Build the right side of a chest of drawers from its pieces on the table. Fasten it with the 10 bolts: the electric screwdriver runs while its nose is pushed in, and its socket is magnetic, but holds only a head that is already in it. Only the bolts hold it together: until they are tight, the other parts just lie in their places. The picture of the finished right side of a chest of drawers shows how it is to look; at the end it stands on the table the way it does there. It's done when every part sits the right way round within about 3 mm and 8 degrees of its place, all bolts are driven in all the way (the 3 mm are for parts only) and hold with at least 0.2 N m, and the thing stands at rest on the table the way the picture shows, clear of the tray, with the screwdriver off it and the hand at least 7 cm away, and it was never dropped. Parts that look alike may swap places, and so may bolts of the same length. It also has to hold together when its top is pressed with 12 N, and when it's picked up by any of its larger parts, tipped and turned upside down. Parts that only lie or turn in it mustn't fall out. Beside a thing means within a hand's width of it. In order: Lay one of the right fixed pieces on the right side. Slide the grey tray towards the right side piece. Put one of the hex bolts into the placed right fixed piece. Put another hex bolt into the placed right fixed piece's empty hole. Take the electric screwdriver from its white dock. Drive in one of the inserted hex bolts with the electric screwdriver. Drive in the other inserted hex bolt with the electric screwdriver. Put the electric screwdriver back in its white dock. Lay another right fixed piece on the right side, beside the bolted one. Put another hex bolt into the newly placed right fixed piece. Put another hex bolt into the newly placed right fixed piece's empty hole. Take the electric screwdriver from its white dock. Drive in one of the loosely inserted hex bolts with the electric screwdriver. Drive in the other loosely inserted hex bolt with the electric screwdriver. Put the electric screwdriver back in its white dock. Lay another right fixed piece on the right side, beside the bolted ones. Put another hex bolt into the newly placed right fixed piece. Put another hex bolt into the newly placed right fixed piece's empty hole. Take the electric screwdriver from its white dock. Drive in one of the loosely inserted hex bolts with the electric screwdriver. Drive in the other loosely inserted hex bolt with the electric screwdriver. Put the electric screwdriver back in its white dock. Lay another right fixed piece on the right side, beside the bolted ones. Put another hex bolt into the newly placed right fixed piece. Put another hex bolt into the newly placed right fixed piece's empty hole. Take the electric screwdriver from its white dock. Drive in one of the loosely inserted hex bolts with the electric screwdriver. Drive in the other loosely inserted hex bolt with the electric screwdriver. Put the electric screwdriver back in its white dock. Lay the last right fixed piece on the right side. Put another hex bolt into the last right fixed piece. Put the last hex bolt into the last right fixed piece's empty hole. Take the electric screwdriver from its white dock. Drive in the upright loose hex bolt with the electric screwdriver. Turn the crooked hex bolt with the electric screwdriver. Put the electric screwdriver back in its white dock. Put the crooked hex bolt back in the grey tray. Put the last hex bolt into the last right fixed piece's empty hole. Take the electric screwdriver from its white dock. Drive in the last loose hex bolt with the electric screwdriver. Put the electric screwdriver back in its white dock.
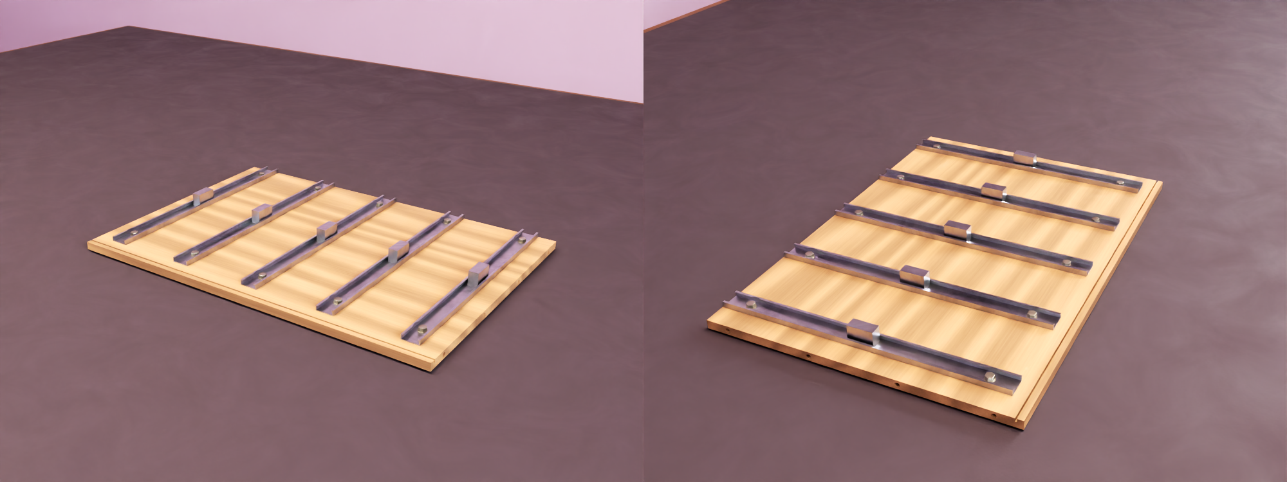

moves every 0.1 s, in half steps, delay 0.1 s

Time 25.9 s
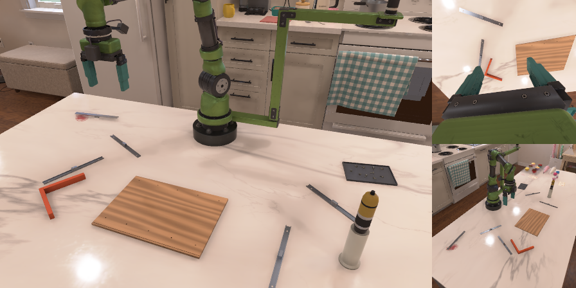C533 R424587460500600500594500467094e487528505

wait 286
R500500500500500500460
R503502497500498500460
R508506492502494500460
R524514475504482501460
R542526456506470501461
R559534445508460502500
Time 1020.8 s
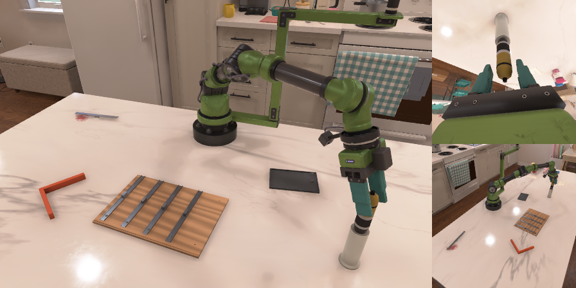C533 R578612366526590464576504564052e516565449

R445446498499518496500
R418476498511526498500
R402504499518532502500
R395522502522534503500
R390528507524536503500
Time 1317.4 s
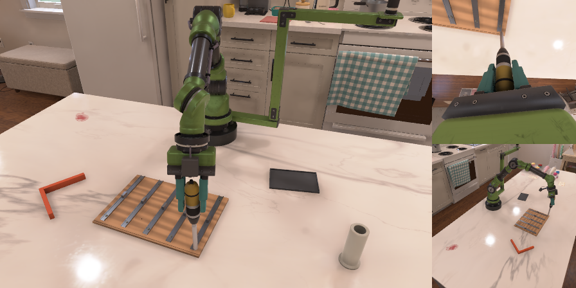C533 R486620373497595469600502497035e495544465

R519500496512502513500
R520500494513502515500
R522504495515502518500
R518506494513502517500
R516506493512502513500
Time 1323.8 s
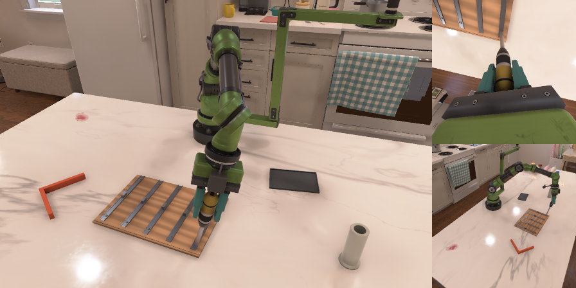C533 R494623371477596486597523497035e505554455

hold
hold
hold
hold
hold
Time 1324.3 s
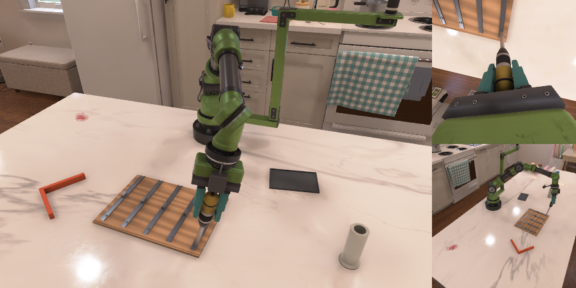C533 R494623371477596486597523497035e506554455

hold
hold
hold
hold
hold
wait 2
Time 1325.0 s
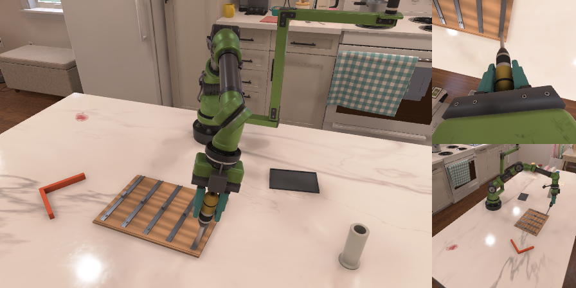C533 R494623371477596486597523497035e506554455

hold
hold
hold
hold
hold
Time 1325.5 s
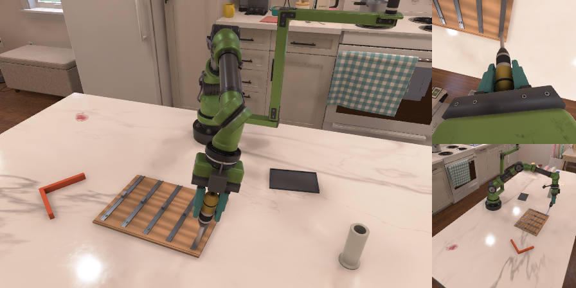C533 R494623371477596486597523497035e506554455

hold
hold
hold
hold
hold
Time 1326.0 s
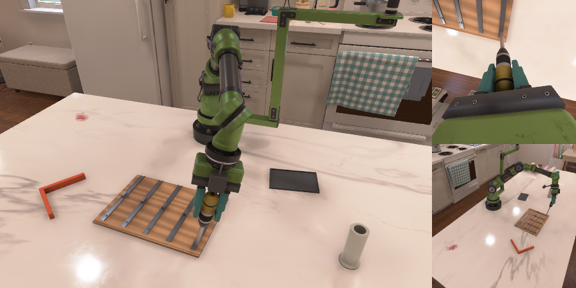C533 R494623371477596486597523497035e506554455

hold
hold
hold
hold
hold
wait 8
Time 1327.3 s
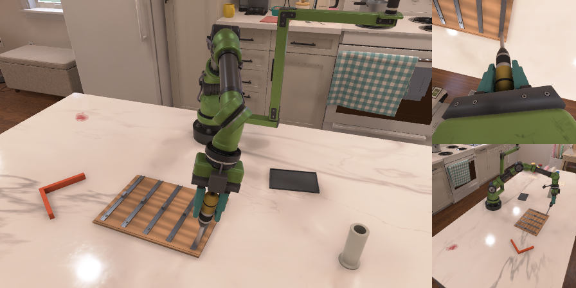C533 R494623371477596486597523497035e506554455

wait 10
R500502500
R500500500
R500496500
R502492498
R503490497
hold
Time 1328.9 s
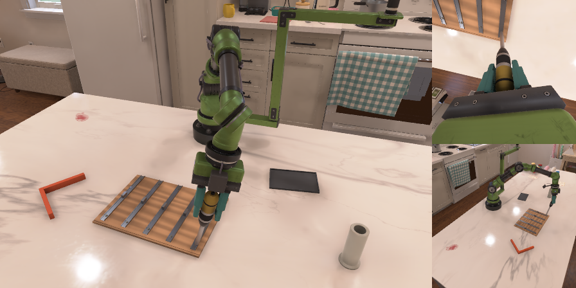C533 R494622371477596486597523497035e505554455

hold
hold
hold
hold
hold
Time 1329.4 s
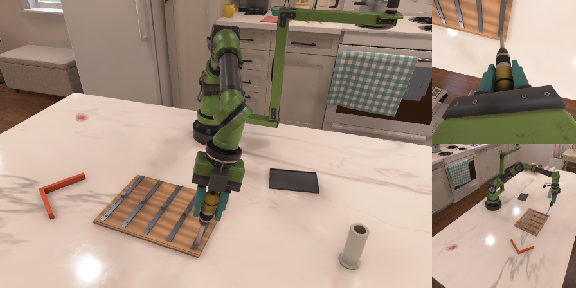C533 R494622370477596486597523497035e506554455

R495496505497500495500
R488492510492500492500
R482490515488500487500
R480492516487500485500
R480494516485500484500
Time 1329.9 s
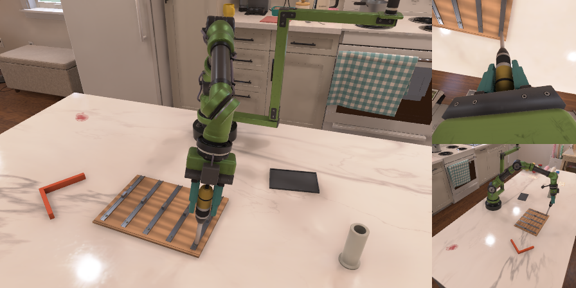C533 R491621373484597480599515496035e503549459

R480494518485500484500
R482496517489500485500
R485496513490500488500
R492498508493500492500
hold
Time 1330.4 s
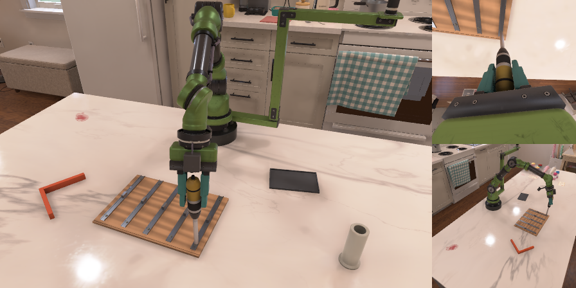C533 R487620377497595469600502494035e496542468

hold
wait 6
R500496500
R500494502
R500488502
R498482502500500498500
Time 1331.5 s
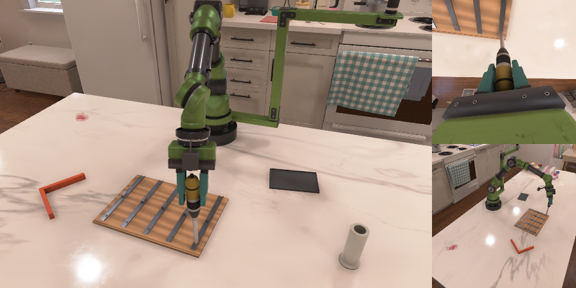C533 R486619377497595468600501494035e495541469

R495472503501500494500
R488462508503502484500
R478450516507502469500
R469442522504500452500
R462436522495498439500
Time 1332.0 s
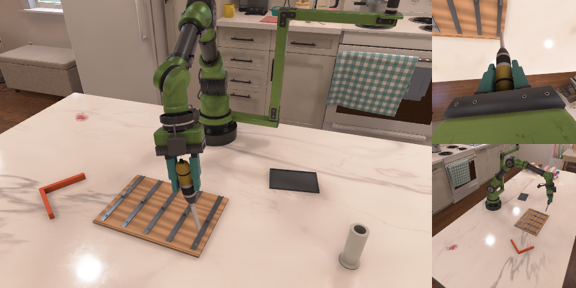C533 R483610380514595472598484493035e491540471

R459432520483498437500
R459432518473498439500
R462434516463500445500
R466442517461504455500
R472454514465504466500
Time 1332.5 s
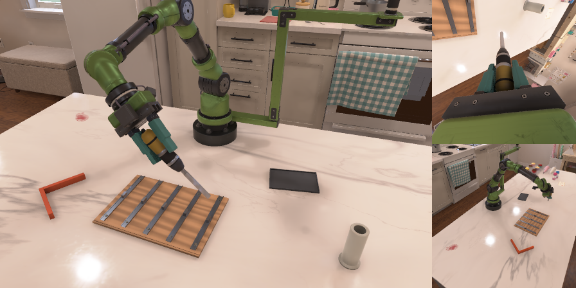C533 R472592385560565453576435505035e474540478

R482472508476502480500
R489486504488502491500
hold
R500498500498500498500
hold
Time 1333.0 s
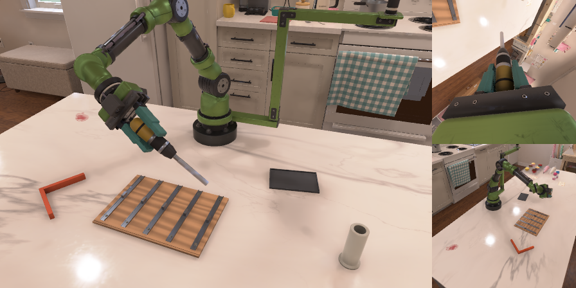C533 R469587386566549443567427515035e469539484

hold
hold
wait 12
R500502498502500500500
R505506497505500505500
R512518492512498513500
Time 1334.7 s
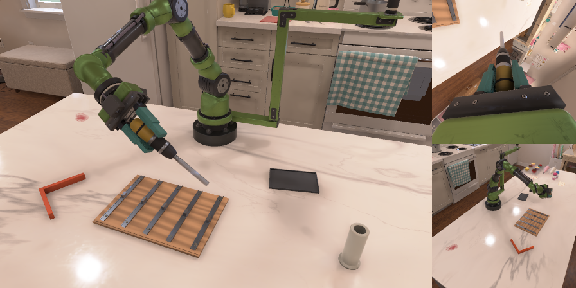C533 R469587386566550444567427514035e469539483

R522534484523496524500
R531550478531496536500
R539560474534498549500
R541564470530500558500
R542564468521500562500
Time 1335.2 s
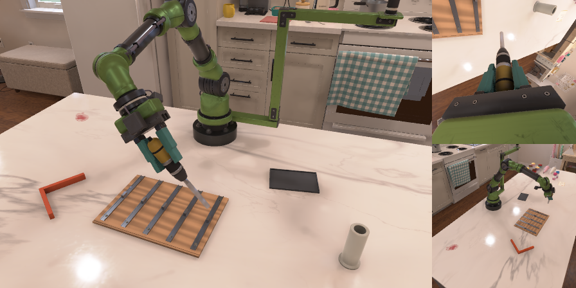C533 R477600381546580462587451500035e476541476

R539560470511498560500
R535556473504498554500
R528552477499498543500
R519544486496498528500
R509532496497500514500
